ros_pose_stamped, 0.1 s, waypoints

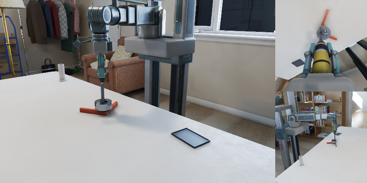R 577 223 189, 0 -1 -100, -61 -79 1, 34. Base. Camera 1104 983 405, -66 -68 -31, -72 69 0
pose: {position: {x: 0.5770, y: 0.2229, z: 0.1887}, orientation: {x: 0.946, y: -0.324, z: 0.001, w: 0.006}}
gripper: {position: 0.0345}
base: {forward: 0.0000, left: 0.0000, turn_left: 0.000}

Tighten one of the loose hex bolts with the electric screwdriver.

pose: {position: {x: 0.5763, y: 0.2236, z: 0.1808}, orientation: {x: 0.946, y: -0.324, z: 0.000, w: 0.002}}
gripper: {position: 0.0199}
base: {forward: 0.0002, left: 0.0004, turn_left: 0.000}
